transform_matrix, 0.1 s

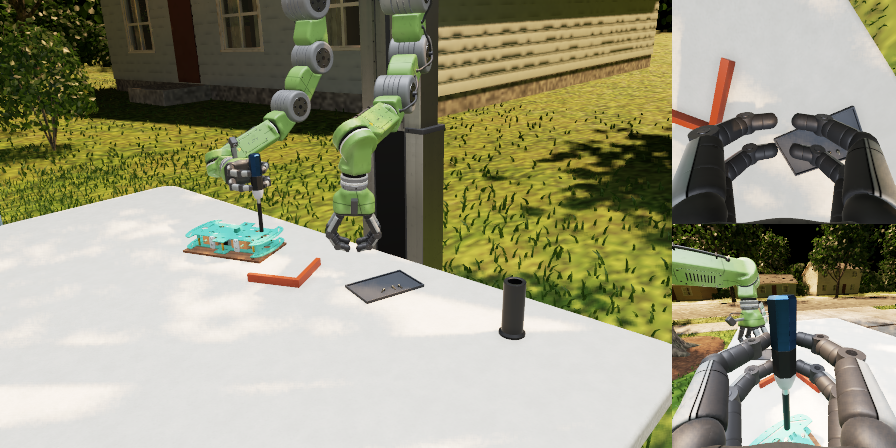R 504 67 204, 19 98 1, 98 -19 0, 21, tips 18 -19 145, 18 18 145, -18 19 145, -18 -18 144. L 445 346 71, 1 -8 -100, -73 68 -6, 13, tips 19 15 131, 18 -14 131, -18 -14 131, -18 14 131. Base. Camera 1262 1208 550, -63 -70 -33, -73 68 -5
right matrix: 0.002 0.981 0.194 0.504 -0.014 -0.194 0.981 0.067 1.000 -0.004 0.014 0.204; gripper: 0.021; thumb: 0.018 -0.019 0.145; index: 0.018 0.018 0.145; middle: -0.018 0.019 0.145; ring: -0.018 -0.018 0.144
left matrix: -0.685 -0.729 0.005 0.445 -0.727 0.682 -0.077 0.346 0.053 -0.057 -0.997 0.071; gripper: 0.013; thumb: 0.019 0.015 0.131; index: 0.018 -0.014 0.131; middle: -0.018 -0.014 0.131; ring: -0.018 0.014 0.131
base: 0.000 0.000 0.000

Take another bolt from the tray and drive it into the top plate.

right matrix: 0.004 0.981 0.195 0.504 -0.011 -0.195 0.981 0.066 1.000 -0.006 0.010 0.199; gripper: 0.006; thumb: 0.018 0.006 0.134; index: 0.017 -0.017 0.126; middle: -0.019 -0.016 0.126; ring: -0.019 0.019 0.122
left matrix: -0.425 -0.905 0.007 0.437 -0.901 0.422 -0.095 0.389 0.083 -0.046 -0.995 0.067; index: 0.018 -0.014 0.130; middle: -0.018 -0.014 0.130
